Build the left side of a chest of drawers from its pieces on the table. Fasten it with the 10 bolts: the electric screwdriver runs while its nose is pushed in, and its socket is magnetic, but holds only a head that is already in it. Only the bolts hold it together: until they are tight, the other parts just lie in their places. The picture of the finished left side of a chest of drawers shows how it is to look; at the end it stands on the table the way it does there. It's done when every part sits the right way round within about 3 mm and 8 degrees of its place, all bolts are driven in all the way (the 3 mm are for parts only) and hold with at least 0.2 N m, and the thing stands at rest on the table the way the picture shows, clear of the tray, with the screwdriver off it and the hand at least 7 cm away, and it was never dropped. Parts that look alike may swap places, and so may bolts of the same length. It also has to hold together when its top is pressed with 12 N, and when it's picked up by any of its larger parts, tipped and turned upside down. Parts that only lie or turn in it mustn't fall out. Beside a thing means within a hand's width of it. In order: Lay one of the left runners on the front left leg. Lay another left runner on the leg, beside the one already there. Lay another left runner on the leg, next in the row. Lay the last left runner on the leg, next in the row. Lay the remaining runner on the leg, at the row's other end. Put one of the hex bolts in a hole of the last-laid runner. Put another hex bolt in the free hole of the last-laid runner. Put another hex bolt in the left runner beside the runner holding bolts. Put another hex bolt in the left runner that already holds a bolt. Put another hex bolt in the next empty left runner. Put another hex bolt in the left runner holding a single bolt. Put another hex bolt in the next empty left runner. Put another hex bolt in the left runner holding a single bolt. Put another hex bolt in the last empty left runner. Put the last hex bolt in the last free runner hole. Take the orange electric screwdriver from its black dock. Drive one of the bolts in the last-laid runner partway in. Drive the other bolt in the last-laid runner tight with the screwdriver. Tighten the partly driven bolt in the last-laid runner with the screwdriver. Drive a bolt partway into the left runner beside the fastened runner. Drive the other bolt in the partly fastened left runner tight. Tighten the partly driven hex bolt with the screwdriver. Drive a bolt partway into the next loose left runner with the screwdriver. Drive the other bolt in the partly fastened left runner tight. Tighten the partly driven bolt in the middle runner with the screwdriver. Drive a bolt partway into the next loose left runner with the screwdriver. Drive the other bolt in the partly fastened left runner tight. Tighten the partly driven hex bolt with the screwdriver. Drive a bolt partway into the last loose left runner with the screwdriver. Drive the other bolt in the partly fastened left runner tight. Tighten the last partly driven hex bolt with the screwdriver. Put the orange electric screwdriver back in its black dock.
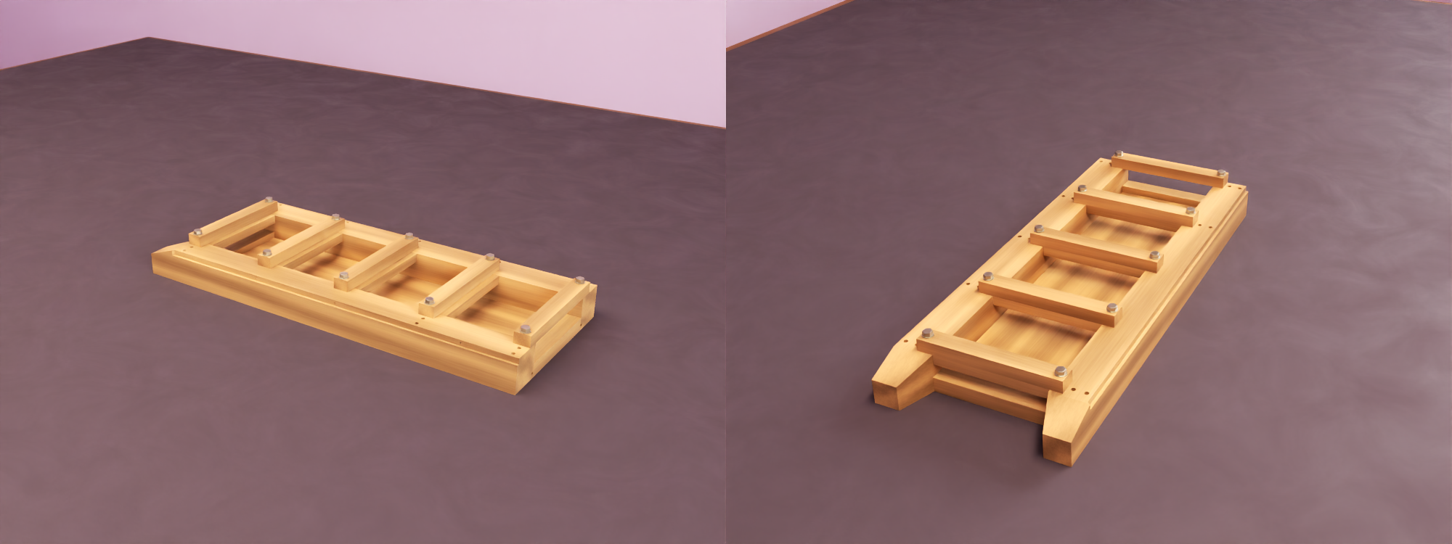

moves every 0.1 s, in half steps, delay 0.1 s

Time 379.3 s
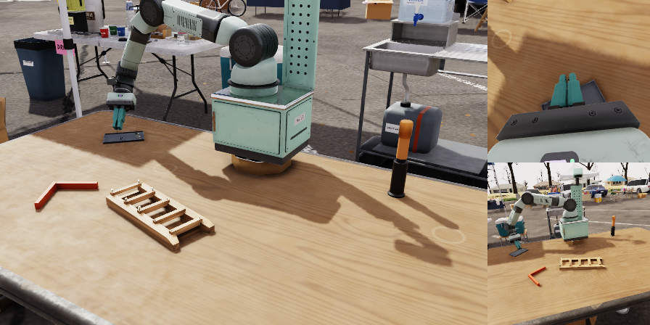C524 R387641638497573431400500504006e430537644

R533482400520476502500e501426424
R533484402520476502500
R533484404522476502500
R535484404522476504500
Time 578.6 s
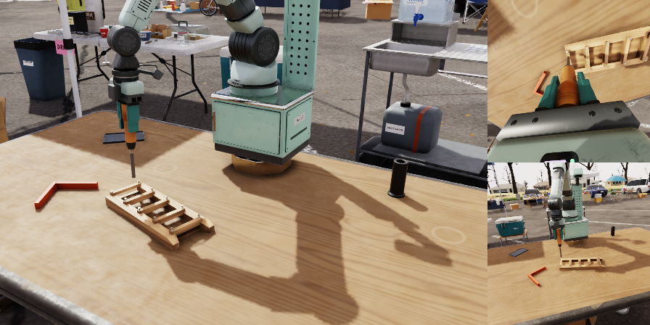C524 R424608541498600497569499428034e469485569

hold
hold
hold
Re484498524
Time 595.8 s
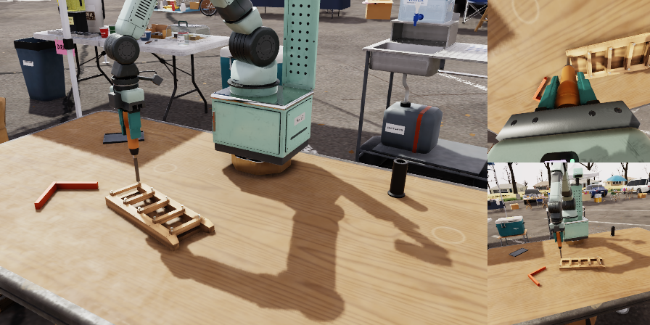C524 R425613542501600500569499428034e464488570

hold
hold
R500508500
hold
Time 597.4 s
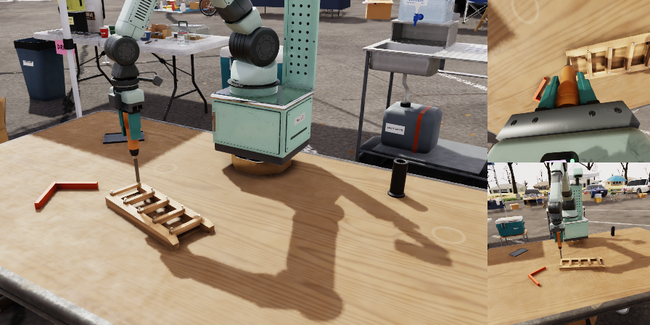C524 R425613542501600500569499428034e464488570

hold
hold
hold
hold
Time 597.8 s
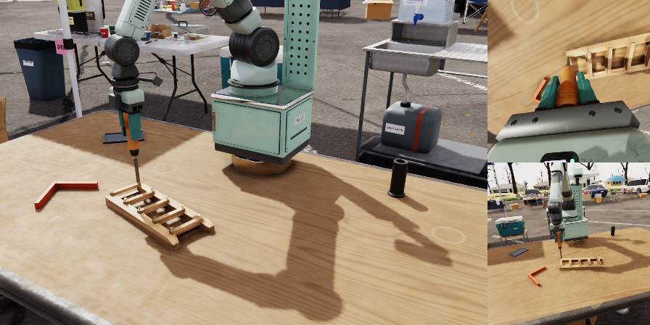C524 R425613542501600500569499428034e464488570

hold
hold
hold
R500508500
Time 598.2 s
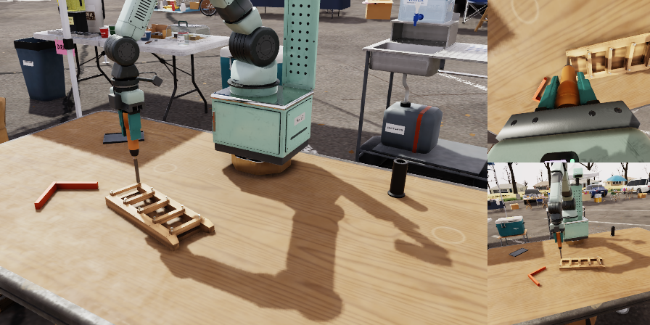C524 R425613542501600500569499428034e464488570

hold
hold
R500508500
hold
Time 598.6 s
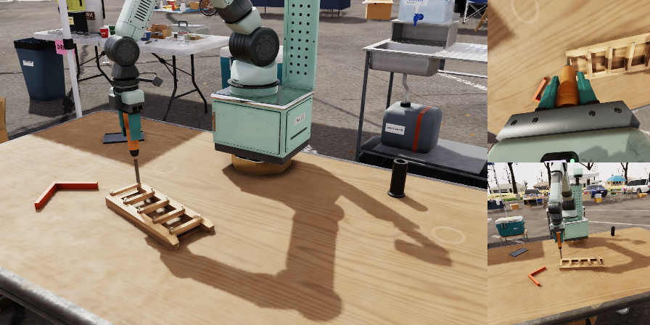C524 R425614542501600500569499428034e464488570

R500508500
hold
R500508500
hold
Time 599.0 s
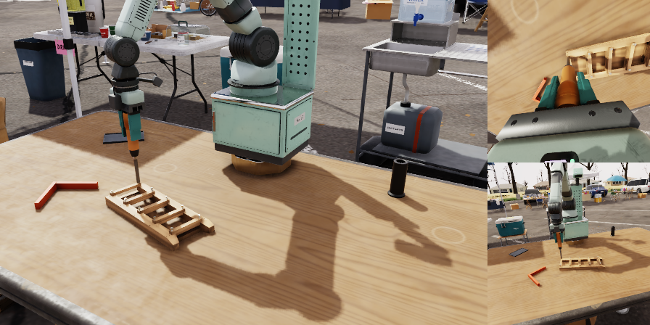C524 R425614542501600500569499428034e463489569

R500508500
hold
R500510500
hold
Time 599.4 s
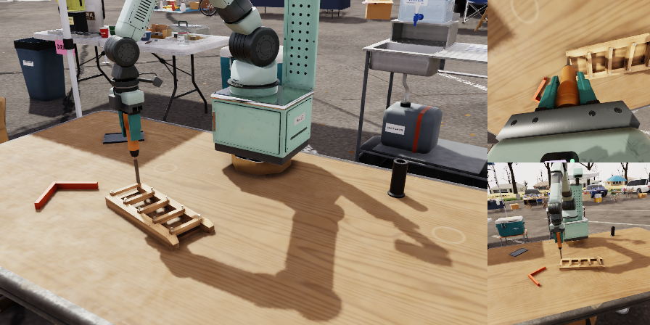C524 R425614542501600500569499428034e463489569

R500508500
hold
hold
hold
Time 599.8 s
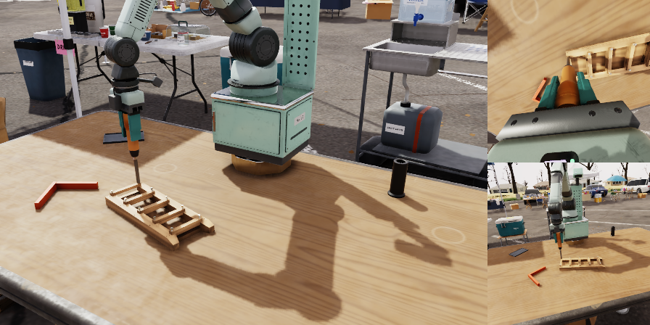C524 R425614542501600500569499428034e463489569

hold
hold
hold
hold
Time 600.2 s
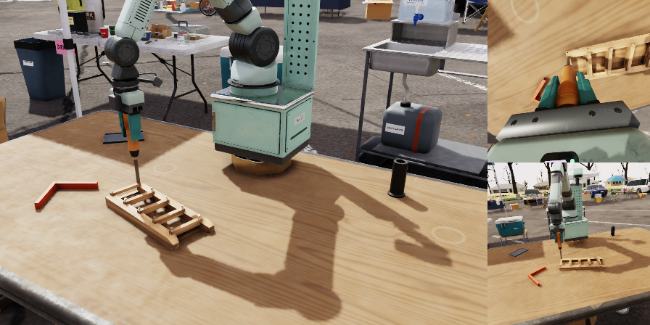C524 R425614542501600500570499429034e463489569

R500508498
hold
hold
R500508500
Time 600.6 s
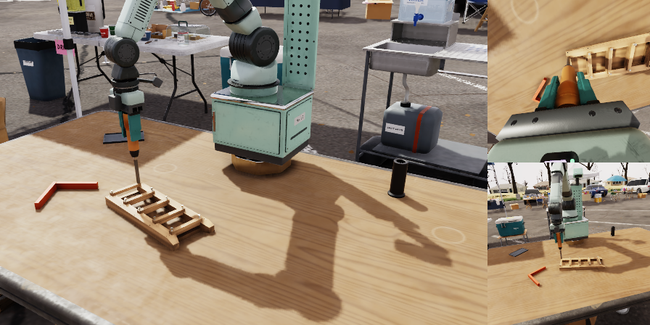C524 R425614542501600500569499428034e463489569

hold
hold
hold
hold
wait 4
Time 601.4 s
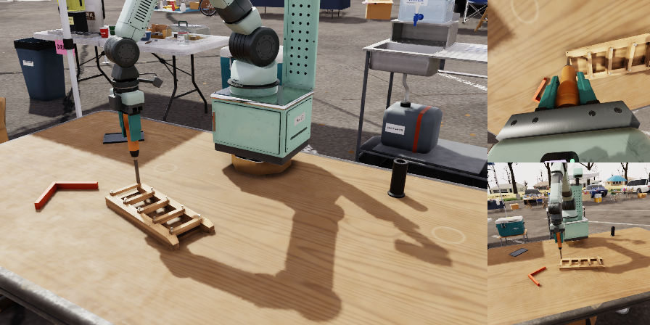C524 R425614542501600500569499428034e463489569

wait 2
R498506498500500500500
R494500492504500496500
R486498486508500490500
R476502476516500482500
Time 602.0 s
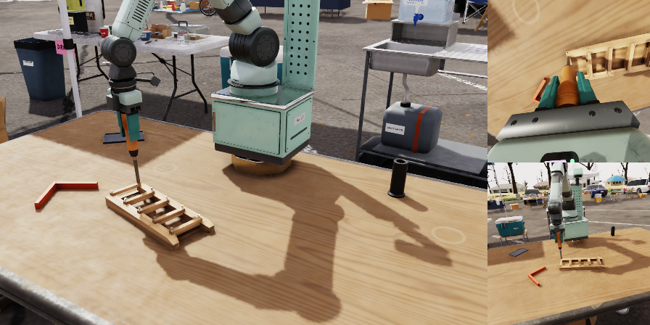C524 R424613541504600503569500428034e463489568

R470508470520500478500
R466510468522500476500
R464512468522500476500
R468514468520500478500
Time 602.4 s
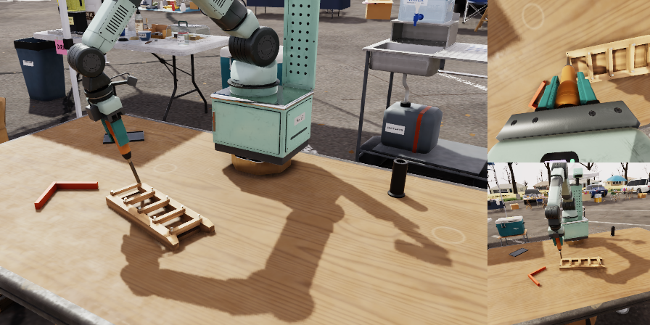C524 R417615535522595521569499428034e455501559

R476510474516500482500
R486502484508502490500
R492490494
R494476496496500504500
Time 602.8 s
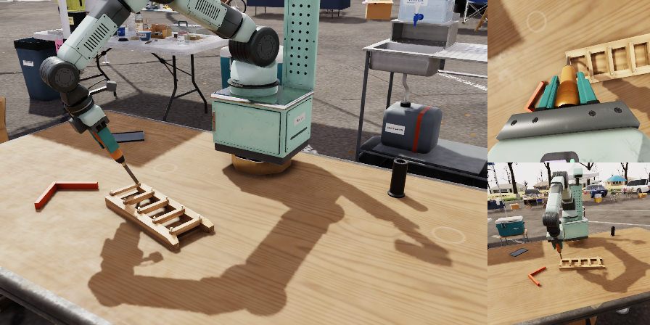C524 R413616531532590530569499428034e447515552

R494470494490500512500
R490472492482500518500
R488476488478500524500
R488480488476500526500
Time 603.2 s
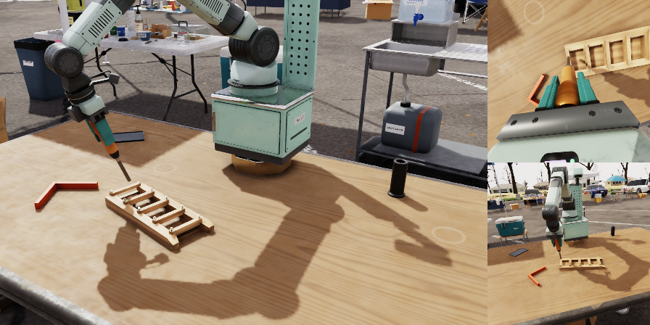C524 R411611529522595520569499428034e451508555

R488484488476500526500
R488488490478500524500
R490492492480500520500
R494500494486500514500
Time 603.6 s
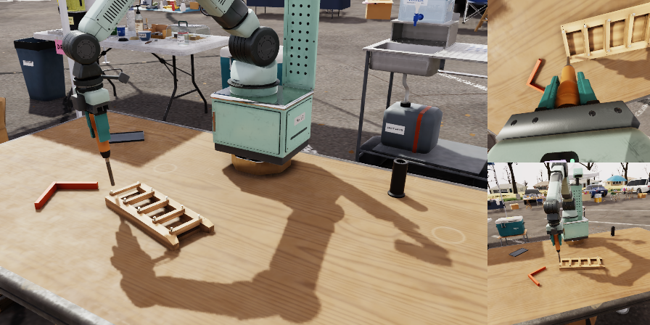C524 R409608526504600503569499428034e457498561

R496502498492500508500
hold
hold
hold
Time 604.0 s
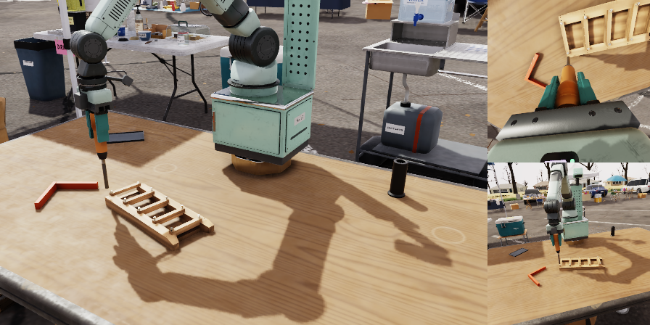C524 R408609526499600498569499428034e458495563

R500500500
hold
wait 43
R502500500
R506506504
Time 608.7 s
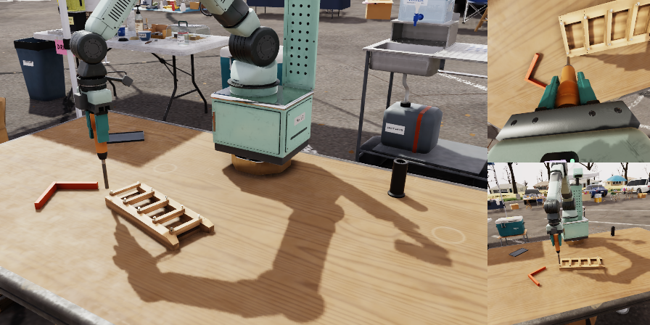C524 R408609526499600498569499428034e458496563

R508510508
R508508508
R508504506
hold
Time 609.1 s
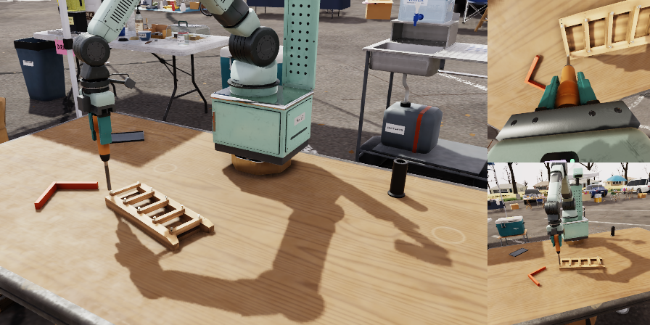C524 R410611527499600498569499428034e458496563

R502500502
R500500500
hold
hold
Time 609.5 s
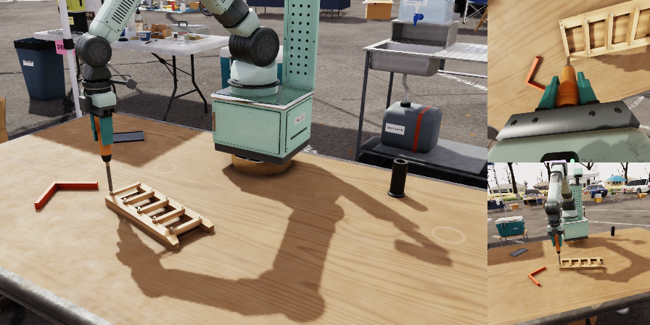C524 R410611528499600498569499428034e458495563

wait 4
R500502500
R500508502
R500510502
R500512500
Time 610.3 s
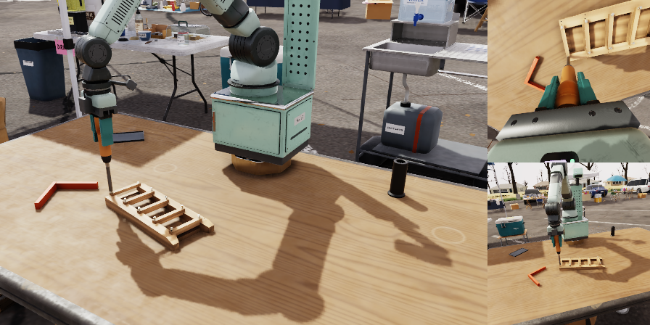C524 R410612528499600498569499428034e458496563

hold
hold
hold
R504510500
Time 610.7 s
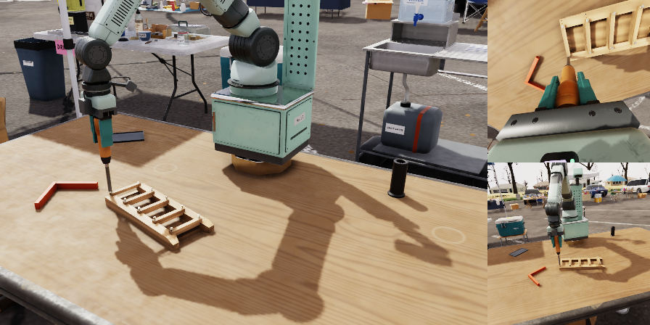C524 R410613528498600498569500428034e458496563

hold
hold
hold
R500510500
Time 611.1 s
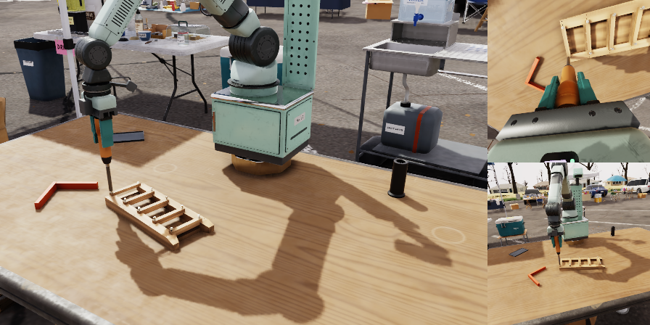C524 R410613528499600499569500428034e457496562

hold
hold
R500508500
hold
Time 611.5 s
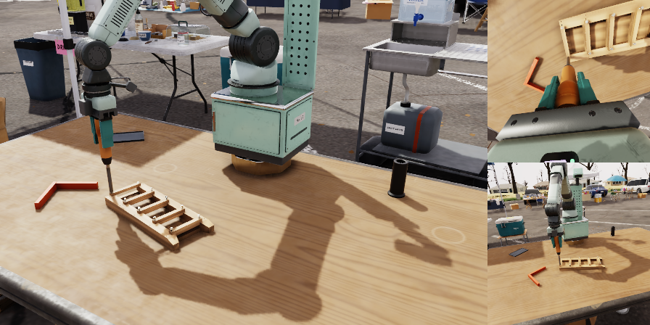C524 R410613528500600498569499428034e457497563

R500508500
R500510500
hold
hold
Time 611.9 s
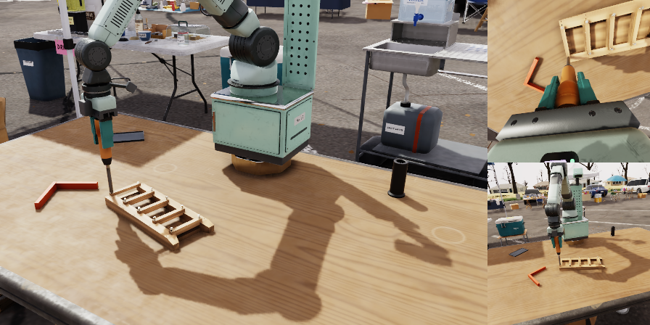C524 R410614528500600498569499428034e457497563

hold
hold
hold
hold
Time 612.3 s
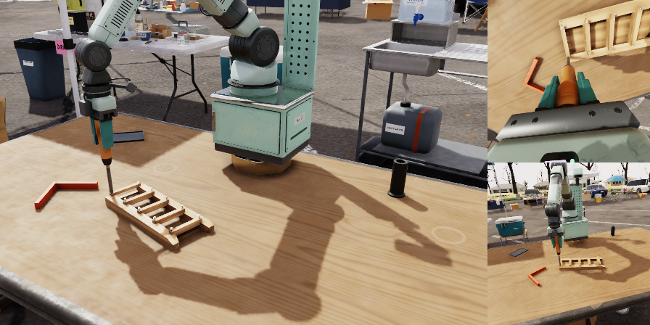C524 R410614528500600498569499428034e457497563

R500508500
hold
hold
hold
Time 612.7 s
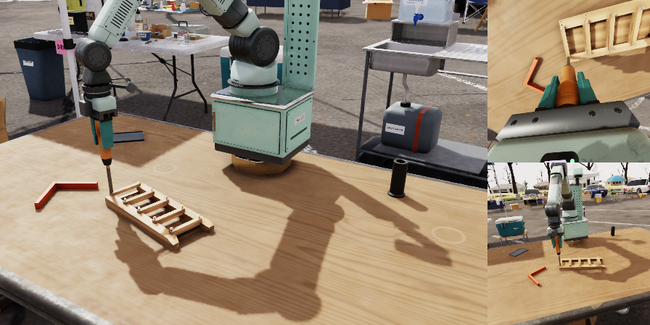C524 R410614528500600498569499428034e457497563

R500508500
hold
R500510500
hold
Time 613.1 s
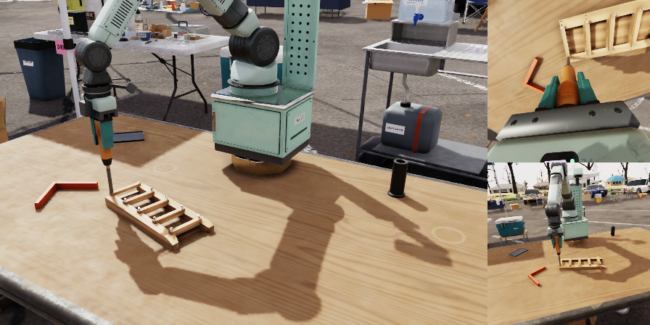C524 R410614528500600498570499429034e457497562

hold
hold
hold
hold
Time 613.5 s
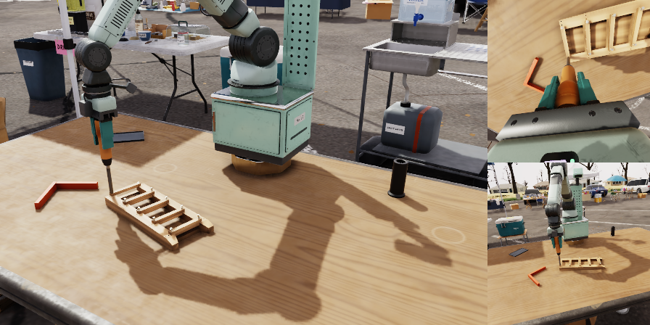C524 R410614528500600498569499428034e457497562

hold
hold
hold
hold
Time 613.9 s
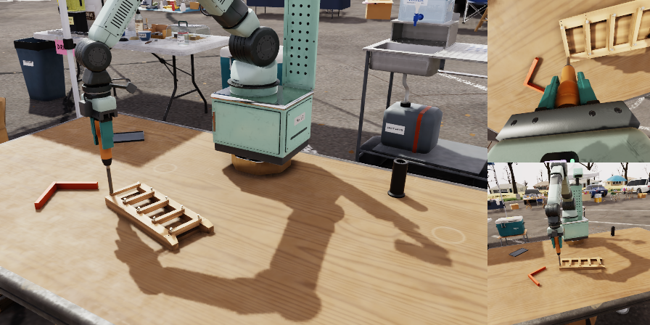C524 R410614528500600498569499428034e457497562

hold
hold
hold
hold
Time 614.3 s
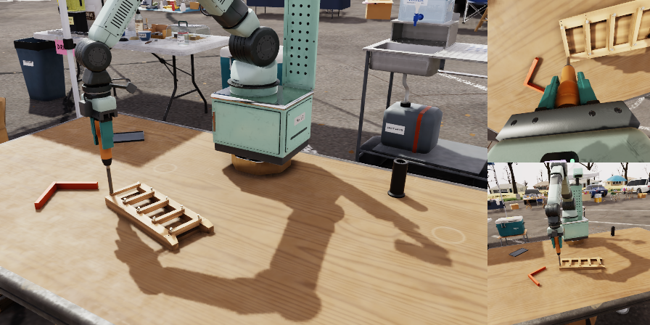C524 R410614528500600498569499428034e457497562

hold
hold
hold
hold
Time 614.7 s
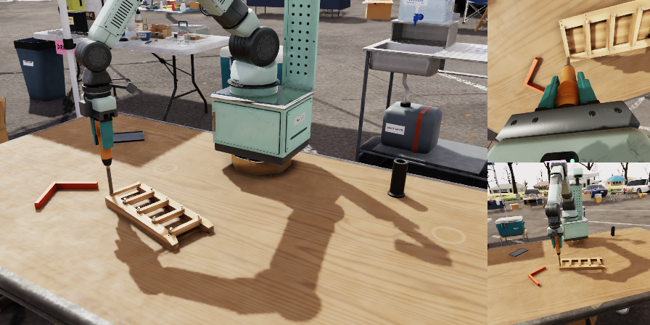C524 R410614528500600498569499428034e457497562

hold
hold
hold
hold
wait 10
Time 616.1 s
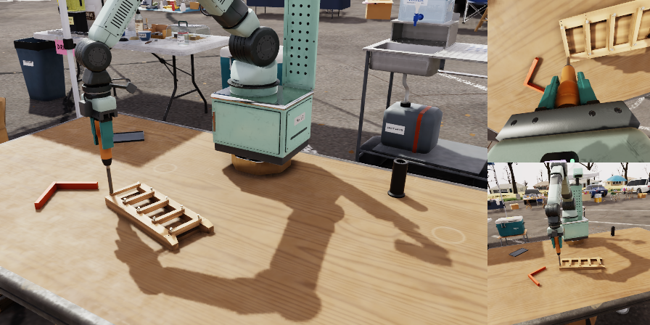C524 R410614528500600498569499428034e457497562

hold
hold
hold
hold
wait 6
